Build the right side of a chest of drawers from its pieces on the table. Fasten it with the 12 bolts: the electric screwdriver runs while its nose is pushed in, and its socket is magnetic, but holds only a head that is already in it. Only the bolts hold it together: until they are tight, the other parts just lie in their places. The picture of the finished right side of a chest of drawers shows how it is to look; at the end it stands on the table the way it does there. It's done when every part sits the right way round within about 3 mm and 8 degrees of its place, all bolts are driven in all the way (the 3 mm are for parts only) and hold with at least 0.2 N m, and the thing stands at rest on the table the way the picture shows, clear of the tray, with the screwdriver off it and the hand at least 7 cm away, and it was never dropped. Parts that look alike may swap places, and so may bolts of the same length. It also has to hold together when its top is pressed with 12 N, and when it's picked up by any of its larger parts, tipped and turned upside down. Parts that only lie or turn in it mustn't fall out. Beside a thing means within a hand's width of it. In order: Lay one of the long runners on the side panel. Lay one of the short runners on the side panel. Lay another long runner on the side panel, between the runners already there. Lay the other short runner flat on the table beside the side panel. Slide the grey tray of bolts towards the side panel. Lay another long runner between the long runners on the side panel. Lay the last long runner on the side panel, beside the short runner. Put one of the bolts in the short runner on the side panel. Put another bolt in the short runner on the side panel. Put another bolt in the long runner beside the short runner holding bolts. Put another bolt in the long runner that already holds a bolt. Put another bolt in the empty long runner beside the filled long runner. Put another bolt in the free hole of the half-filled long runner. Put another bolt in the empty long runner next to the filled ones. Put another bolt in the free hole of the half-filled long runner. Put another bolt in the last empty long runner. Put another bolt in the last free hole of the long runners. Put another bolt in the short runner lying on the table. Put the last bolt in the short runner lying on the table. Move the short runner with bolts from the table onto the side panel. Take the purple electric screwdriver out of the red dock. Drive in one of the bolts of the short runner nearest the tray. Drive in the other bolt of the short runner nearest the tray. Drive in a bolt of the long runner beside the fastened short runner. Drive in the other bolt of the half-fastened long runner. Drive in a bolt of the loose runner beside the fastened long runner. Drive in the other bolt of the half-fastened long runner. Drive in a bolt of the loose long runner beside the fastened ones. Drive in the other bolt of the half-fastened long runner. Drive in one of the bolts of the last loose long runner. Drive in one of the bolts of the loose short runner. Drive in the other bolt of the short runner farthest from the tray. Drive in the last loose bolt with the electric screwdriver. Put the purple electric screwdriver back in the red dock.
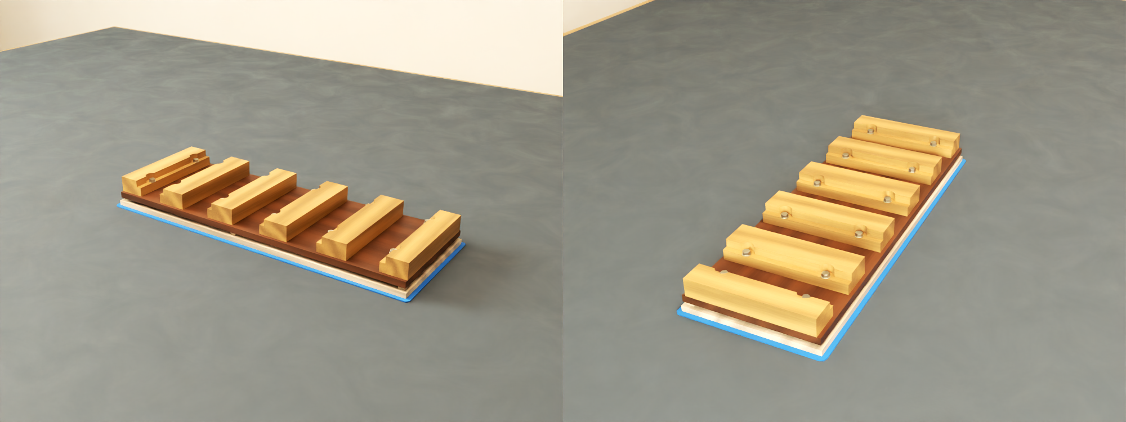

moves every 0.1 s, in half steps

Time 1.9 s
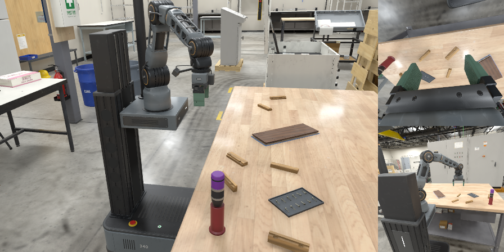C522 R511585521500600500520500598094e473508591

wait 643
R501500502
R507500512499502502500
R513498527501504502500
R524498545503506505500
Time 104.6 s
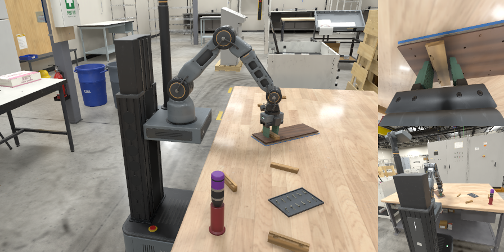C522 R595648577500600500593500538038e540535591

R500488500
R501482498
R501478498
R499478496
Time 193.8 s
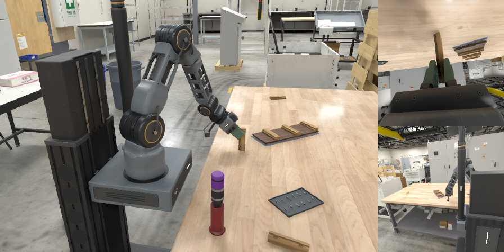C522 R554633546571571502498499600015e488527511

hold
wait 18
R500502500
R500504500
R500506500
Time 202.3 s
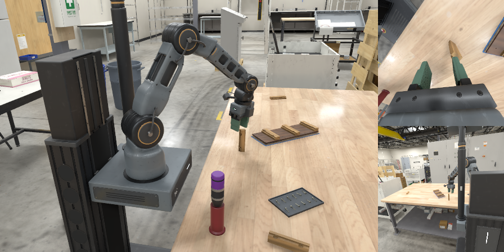C522 R551621540488599510573502569047e495526499

R496498505547530537500
R499496504548528534500
R501496504549528532500
R501494504552530529500
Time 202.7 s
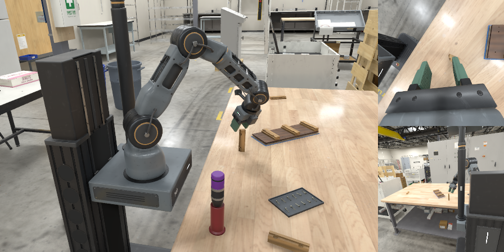C522 R550621541471583547585500553047e502528494

R503494505551532524500
R505494504552534522500
R507494504551536518500
R510496503550538515500
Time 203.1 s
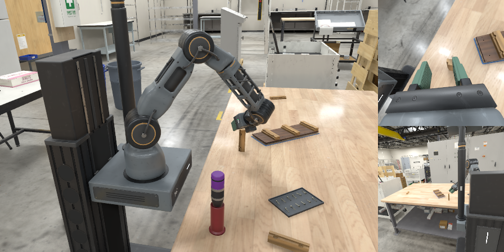C522 R552619542475555580595499530047e507530490

R509502499545538512500
R512514493539534510500
R516532488528526504500
R517548486518518503500
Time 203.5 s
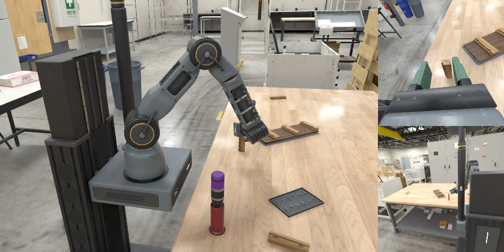C522 R554621541492531595600500509047e513535487

R514556490508510500500
R510552495
R504538499500500500500
R502522501
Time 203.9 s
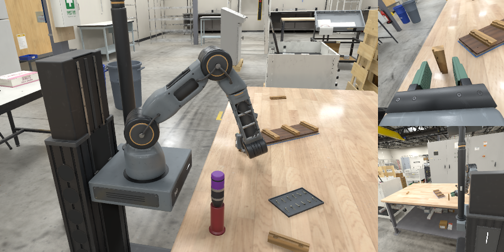C522 R556632539498525597600500502047e521543486

R500510500
hold
hold
hold
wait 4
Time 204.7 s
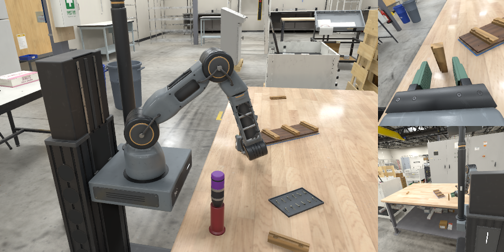C522 R556634539498526597600500502047e522544487

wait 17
R499500502
R500500506
R499502510
R499506518
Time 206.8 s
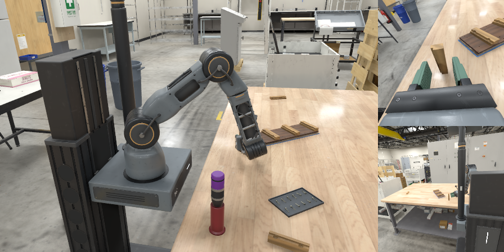C522 R556634540498526597600500502047e522544487

R499508525
R498508527
R497508522
R497504516
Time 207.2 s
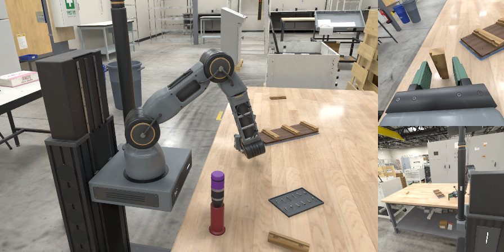C522 R556636546497526597600500503047e522546491

R499502510
R501500504
hold
R500500500500500500460
R500500500500500500460
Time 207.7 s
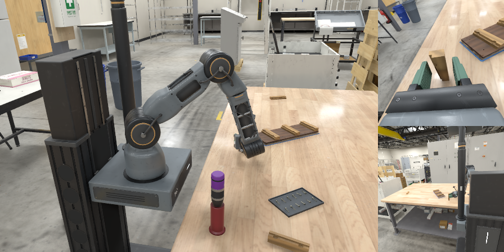C522 R556636547498526597600500502047e522546492

R500500500500500500460
hold
R500500500500500500463
hold
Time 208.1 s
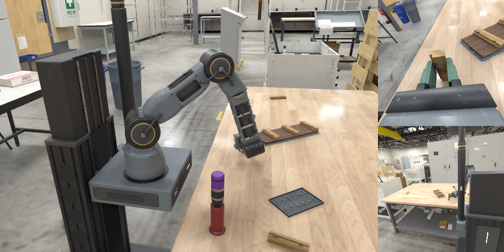C522 R556636547498526597600500502025e522546492

hold
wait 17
R500498500
R500492500
R500486500
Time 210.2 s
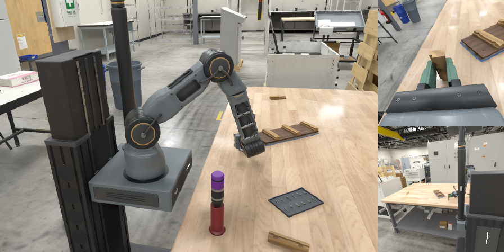C522 R556635547498526597600500502024e522546492

R499484502
R500480506
R502470521
R503464537499496496500
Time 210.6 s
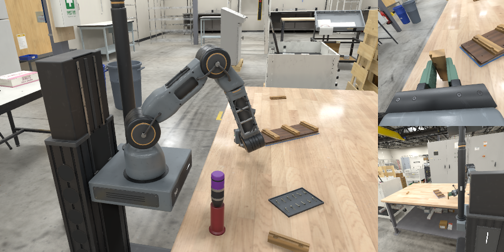C522 R556630550497526597600500503024e519543492

R506466550493490489500
R507472552489482482500
R506482548484472472500
R504494541478466464500
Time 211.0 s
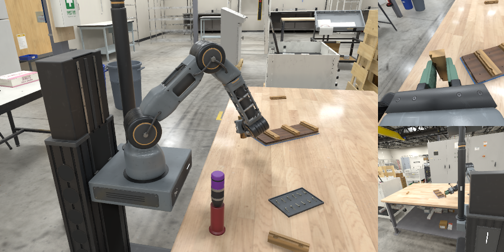C522 R557625559489534593598488516024e515540497

R501504538475462459500
R500510535473458458500
R505510533471458458500
R506508533472458456500
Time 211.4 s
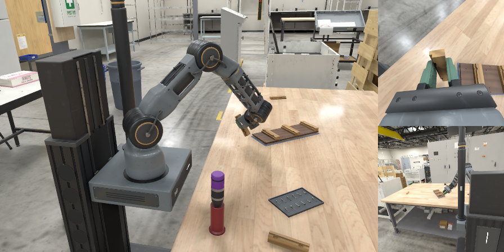C522 R558627566477556580582467547024e513540503

R505508533472458456500
R505510531472458456500
R507508531472458456500
R507508531474458456500
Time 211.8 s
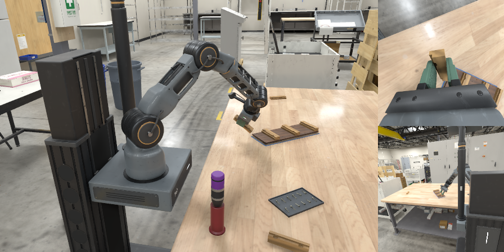C522 R559629574478580556546458578024e511540509

R507506531473458458500
R508504530471458458500
R508504530472458456500
R510506530472458456500
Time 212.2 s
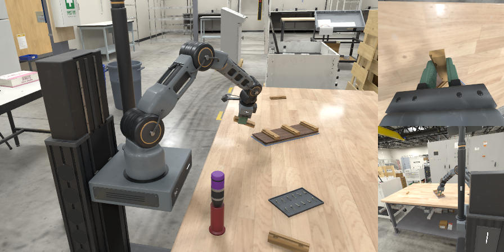C522 R561630580492594533507468594024e508542516

R510504530472458456500
R511504533474458456500
R512510535476462461500
R513520540477466466500
